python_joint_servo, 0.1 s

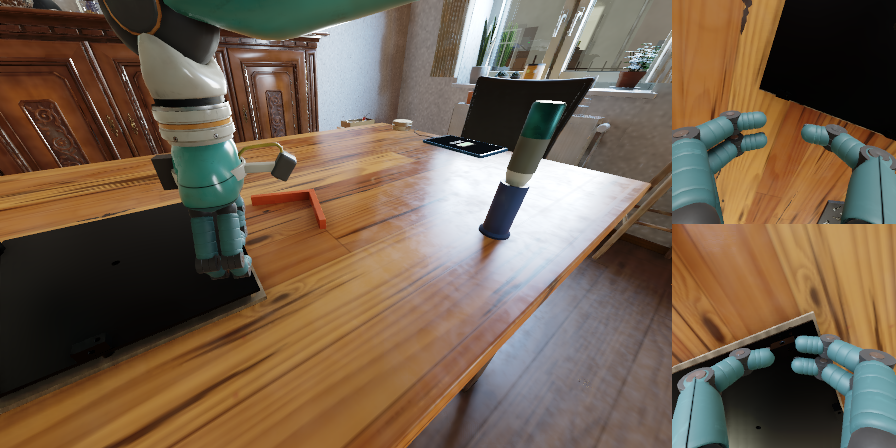R joints 102 17 -86 81 85 -77 -102, 430 101 800, 1 0 -100, -99 -15 -1, 17, tips 0 -18 129, 12 18 131, -12 15 129. L joints 73 89 -64 89 -84 78 -116, 484 469 873, 0 0 -100, -70 -72 0, 32, tips 0 25 129, 12 -24 130, -12 -24 130. Torso joints 441. Base. Camera 193 -6 1000, 84 -6 -54, -7 -100 0
right.servo_j([1.776, 0.291, -1.501, 1.408, 1.479, -1.340, -1.786])
right.gripper.move(0.017)
right.move_thumb(0.000, -0.018, 0.129)
right.move_index(0.012, 0.018, 0.131)
right.move_middle(-0.012, 0.015, 0.129)
left.servo_j([1.279, 1.555, -1.114, 1.556, -1.473, 1.361, -2.028])
left.gripper.move(0.032)
left.move_thumb(0.000, 0.025, 0.129)
left.move_index(0.012, -0.024, 0.130)
left.move_middle(-0.012, -0.024, 0.130)
torso.move(0.441)
base.move(0.000, 0.000, 0.000)

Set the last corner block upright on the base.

right.servo_j([1.765, 0.285, -1.508, 1.402, 1.469, -1.332, -1.787])
right.gripper.move(0.002)
right.move_thumb(0.000, -0.015, 0.128)
right.move_index(0.012, 0.013, 0.129)
right.move_middle(-0.012, 0.015, 0.130)
left.move_thumb(0.000, 0.026, 0.130)
left.move_middle(-0.012, -0.023, 0.130)
